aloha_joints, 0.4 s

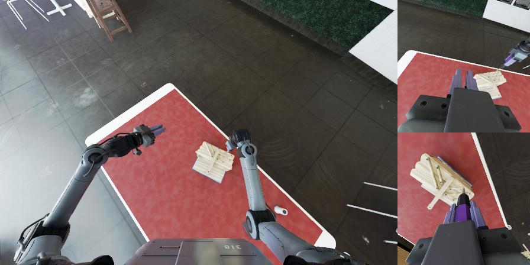R joints 0 -1 -3 94 -10 -95 -11, 432 -207 310, -1 0 -100, 41 -91 0, 31. L joints -4 45 -9 118 -43 -16 46, 480 190 504, 60 -60 -53, -71 -71 0, 13. Torso joints 778. Base. Head 0 69. Camera 216 0 1125, 36 0 -93, 0 -100 0
[-0.077, 0.784, -0.160, 2.064, -0.750, -0.287, 0.808, 0.14, 0.009, -0.012, -0.056, 1.638, -0.177, -1.659, -0.192, 0.33, 0.778, 0.000, 0.000, 0.000, -0.001, 1.200]

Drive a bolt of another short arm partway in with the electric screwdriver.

[-0.077, 0.783, -0.160, 2.063, -0.750, -0.287, 0.808, 0.14, 0.005, -0.011, -0.058, 1.637, -0.176, -1.655, -0.190, 0.23, 0.778, 0.000, 0.000, 0.000, 0.001, 1.199]
